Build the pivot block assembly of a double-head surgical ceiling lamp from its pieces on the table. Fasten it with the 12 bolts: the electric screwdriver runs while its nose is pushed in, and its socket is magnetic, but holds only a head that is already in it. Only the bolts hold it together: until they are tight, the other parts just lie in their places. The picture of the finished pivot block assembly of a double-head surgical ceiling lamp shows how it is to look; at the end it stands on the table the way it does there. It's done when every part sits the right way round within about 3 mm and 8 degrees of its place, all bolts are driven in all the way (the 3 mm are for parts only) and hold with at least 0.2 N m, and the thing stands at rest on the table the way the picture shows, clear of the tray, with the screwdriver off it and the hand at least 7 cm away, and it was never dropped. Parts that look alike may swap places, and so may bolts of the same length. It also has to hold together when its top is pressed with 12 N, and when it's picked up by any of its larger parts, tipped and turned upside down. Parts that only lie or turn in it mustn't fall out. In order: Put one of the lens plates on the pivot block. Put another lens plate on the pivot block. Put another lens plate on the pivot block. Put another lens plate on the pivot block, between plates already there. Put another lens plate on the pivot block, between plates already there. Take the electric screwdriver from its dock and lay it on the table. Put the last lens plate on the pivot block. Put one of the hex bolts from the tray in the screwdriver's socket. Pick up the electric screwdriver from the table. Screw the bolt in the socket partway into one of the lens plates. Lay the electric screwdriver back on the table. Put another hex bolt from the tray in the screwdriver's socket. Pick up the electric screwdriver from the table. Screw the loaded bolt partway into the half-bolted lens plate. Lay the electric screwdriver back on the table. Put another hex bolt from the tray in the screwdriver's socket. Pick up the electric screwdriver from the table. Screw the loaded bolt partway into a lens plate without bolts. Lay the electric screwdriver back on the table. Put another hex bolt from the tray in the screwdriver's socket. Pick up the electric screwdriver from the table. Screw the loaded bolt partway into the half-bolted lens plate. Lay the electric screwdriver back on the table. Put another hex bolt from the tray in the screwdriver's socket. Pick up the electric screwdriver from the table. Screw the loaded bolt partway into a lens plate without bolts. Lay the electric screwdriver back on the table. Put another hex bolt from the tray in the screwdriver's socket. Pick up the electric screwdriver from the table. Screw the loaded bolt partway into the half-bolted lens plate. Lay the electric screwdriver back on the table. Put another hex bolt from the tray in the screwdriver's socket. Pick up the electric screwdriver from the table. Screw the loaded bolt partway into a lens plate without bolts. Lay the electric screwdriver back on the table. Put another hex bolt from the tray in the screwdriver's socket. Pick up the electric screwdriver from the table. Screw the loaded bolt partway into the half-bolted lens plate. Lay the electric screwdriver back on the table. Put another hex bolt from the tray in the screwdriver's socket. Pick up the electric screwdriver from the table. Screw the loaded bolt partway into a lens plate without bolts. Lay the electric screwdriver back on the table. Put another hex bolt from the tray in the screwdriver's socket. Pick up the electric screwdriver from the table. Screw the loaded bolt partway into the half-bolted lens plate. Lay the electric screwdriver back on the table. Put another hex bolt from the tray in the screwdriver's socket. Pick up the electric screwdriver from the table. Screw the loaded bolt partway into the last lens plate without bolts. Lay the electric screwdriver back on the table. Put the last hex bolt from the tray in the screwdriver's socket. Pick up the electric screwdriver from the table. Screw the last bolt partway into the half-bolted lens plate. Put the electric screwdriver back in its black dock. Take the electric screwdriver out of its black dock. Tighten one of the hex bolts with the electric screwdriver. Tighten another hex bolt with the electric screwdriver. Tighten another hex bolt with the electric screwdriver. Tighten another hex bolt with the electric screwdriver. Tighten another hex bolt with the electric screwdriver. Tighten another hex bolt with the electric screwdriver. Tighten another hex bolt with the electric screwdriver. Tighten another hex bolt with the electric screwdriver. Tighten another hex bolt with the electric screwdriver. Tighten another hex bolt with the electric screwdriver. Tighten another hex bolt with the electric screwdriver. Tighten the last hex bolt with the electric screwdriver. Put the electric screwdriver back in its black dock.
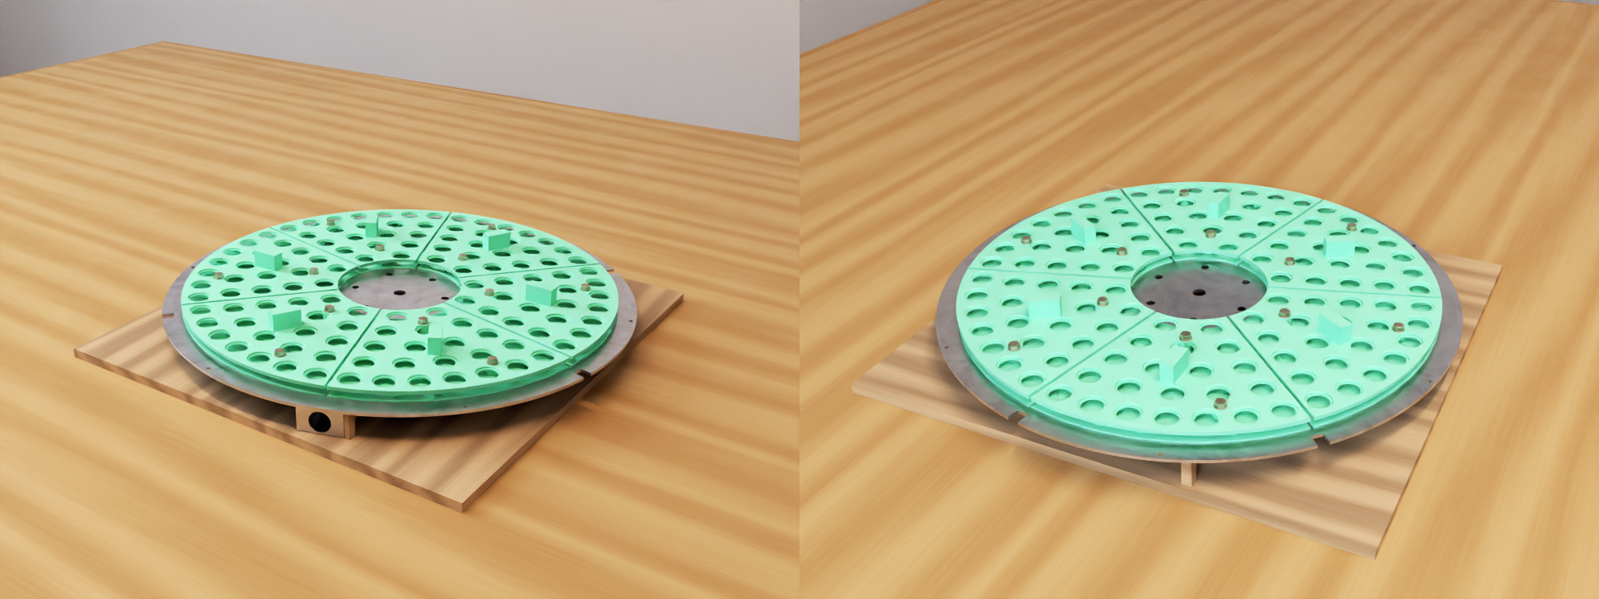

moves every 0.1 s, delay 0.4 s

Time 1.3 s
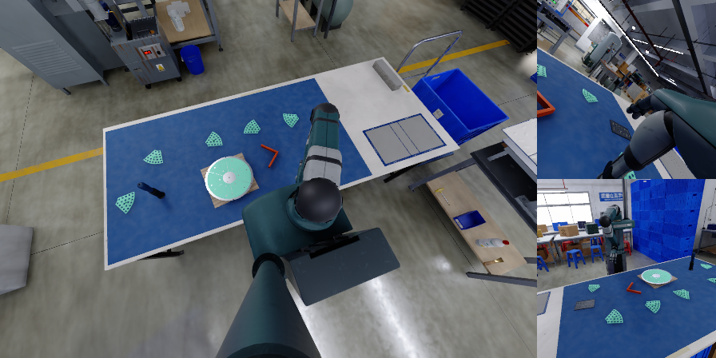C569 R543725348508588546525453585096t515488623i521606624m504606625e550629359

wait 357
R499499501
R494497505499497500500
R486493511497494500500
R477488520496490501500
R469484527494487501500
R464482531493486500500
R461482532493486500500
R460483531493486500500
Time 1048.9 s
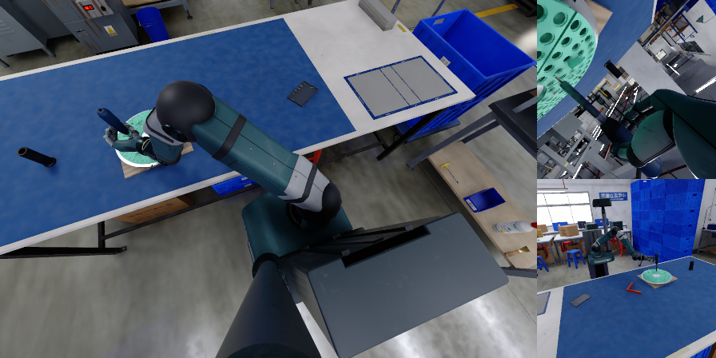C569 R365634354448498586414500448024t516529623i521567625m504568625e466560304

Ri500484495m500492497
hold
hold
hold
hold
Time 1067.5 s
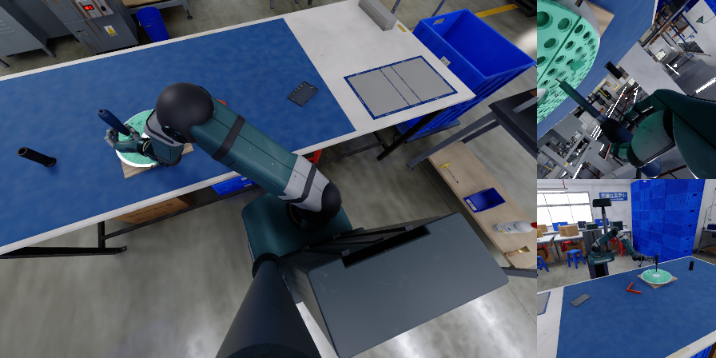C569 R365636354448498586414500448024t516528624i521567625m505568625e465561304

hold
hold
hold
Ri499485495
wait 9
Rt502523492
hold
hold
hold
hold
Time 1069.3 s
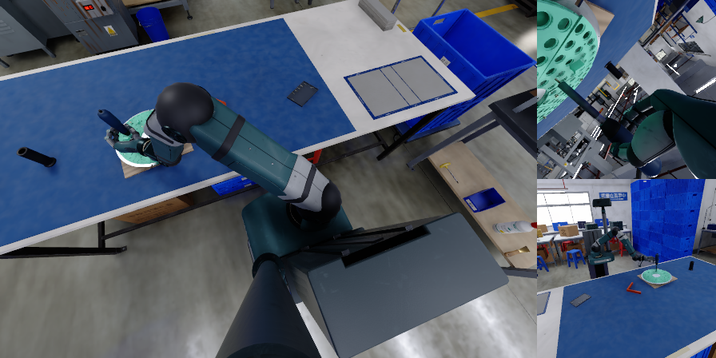C569 R365636354448498586414500448024t516528624i522567625m505568625e465561304

hold
hold
hold
Rm500492497
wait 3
Ri499484495
hold
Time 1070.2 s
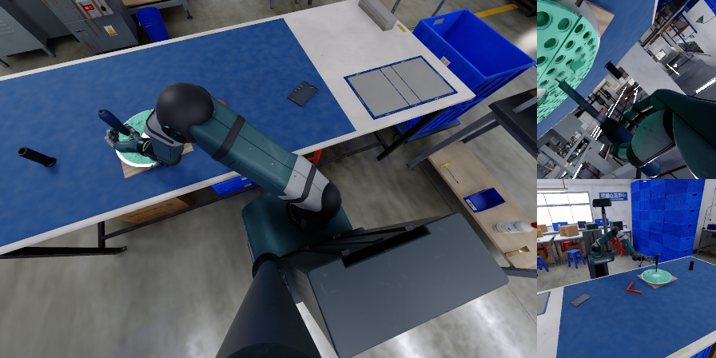C569 R365636354448498586414500448024t516528624i522567625m505568625e465561304

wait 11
R500499500
hold
hold
R500499500
hold
hold
hold
hold
hold
hold
hold
hold
R500500500
R500502500
R500504500
hold
hold
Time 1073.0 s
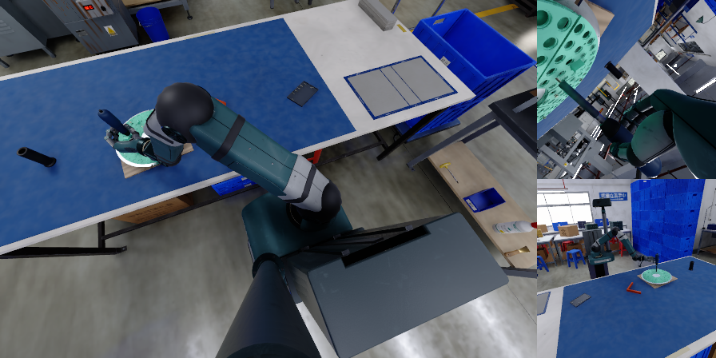C569 R364636354448498586414500448024t517528624i522567625m505567625e465561305

hold
hold
hold
hold
hold
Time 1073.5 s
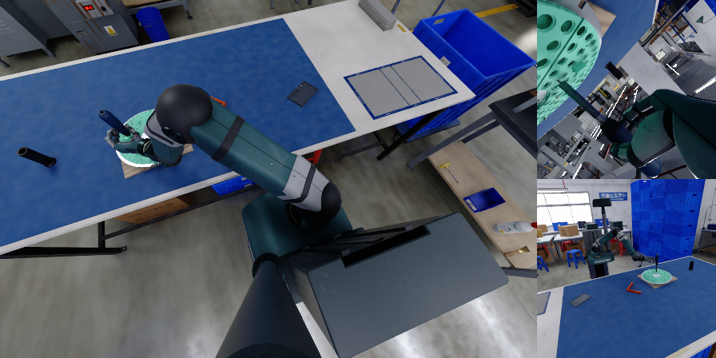C569 R364637354448498586414500448024t516528624i522567625m504567625e464562305

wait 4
R500499500
R500498500
R500497500
hold
Ri498484495
hold
hold
Rt501524491
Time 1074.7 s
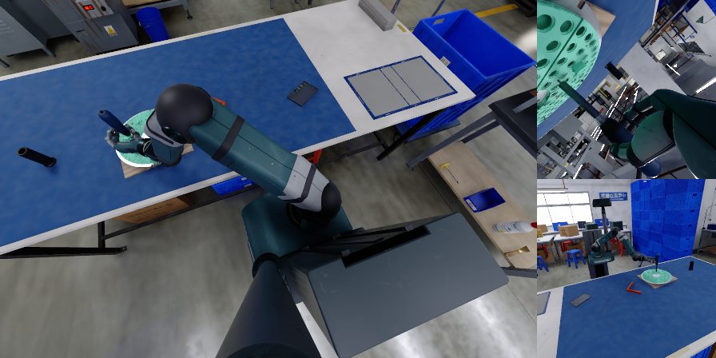C569 R364636354448498586414500448024t517528624i522567625m505567625e465562305

hold
hold
R501499500
hold
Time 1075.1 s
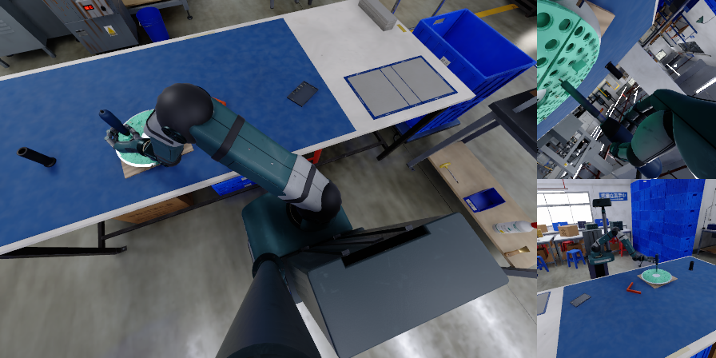C569 R364636354448498586414500448024t517528624i520567625m504567625e465562305

hold
hold
hold
hold
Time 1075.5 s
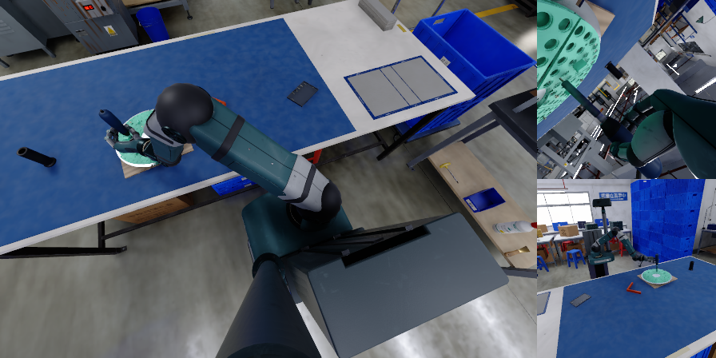C569 R364636354448498586414500448024t517528624i520567625m504567625e465562305

Rt500524491
hold
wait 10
Rt499524491
hold
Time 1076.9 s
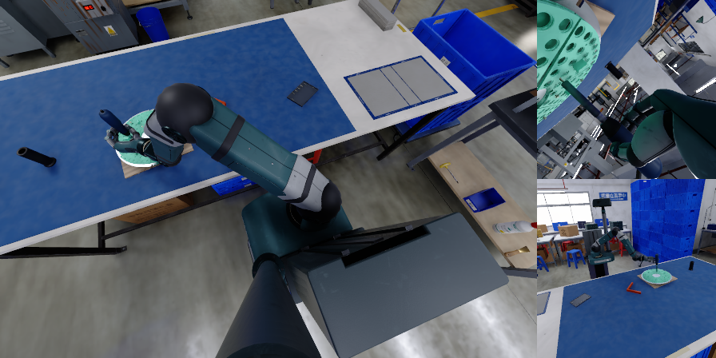C569 R364636354448498586414500448024t517528624i520567625m504567625e465562305

hold
hold
hold
Ri500483494
Rt501524491
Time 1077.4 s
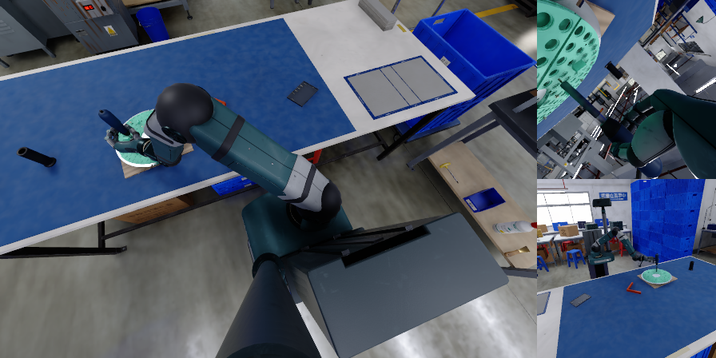C569 R364636354448498586414500448024t516529623i520567625m504568625e465562305

Rm500491497
Rt501525491
hold
hold
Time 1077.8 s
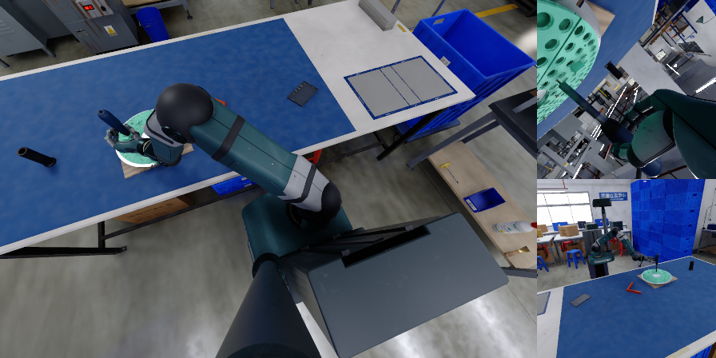C569 R364636354448498586414500448024t515528623i520567625m504568625e465562305

hold
hold
hold
Rt502525491
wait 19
R500498501
hold
hold
hold
hold
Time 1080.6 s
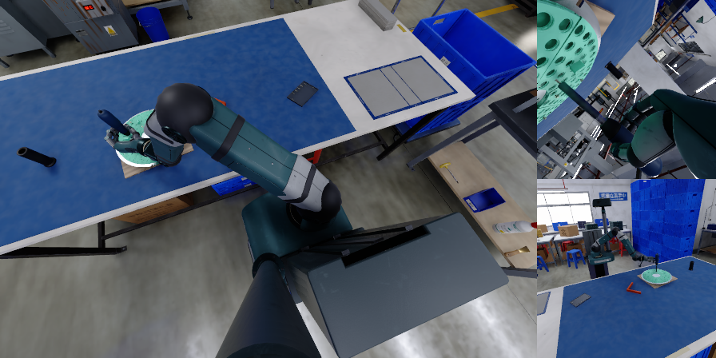C569 R364636354448498586414500448024t515528623i521567625m504568625e465562305

Rt502526491
hold
hold
hold
Rt502525491
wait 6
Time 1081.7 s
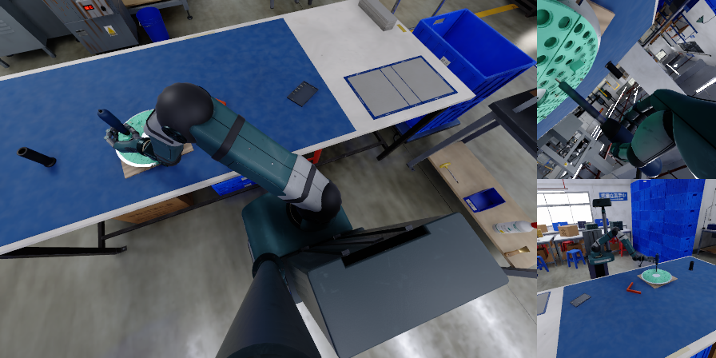C569 R364636355448498586414500448024t515528624i521567625m504568625e465561305

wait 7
Ri500484495
hold
Rt502525491
hold
hold
Rt502525491
hold
hold
hold
hold
hold
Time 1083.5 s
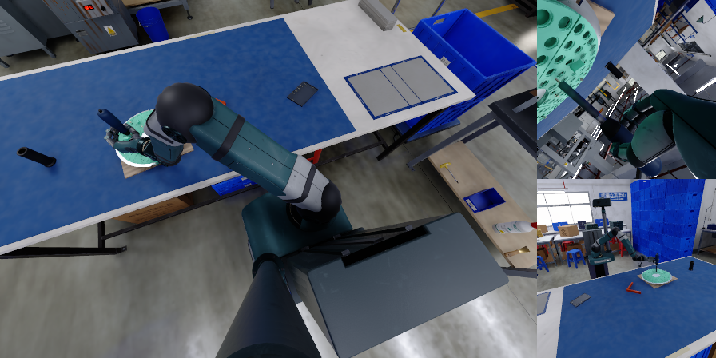C569 R364636355448498586414500448024t516528624i522567625m504568625e465561305

R500500499
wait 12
Rt502525491
R500499500
hold
hold
hold
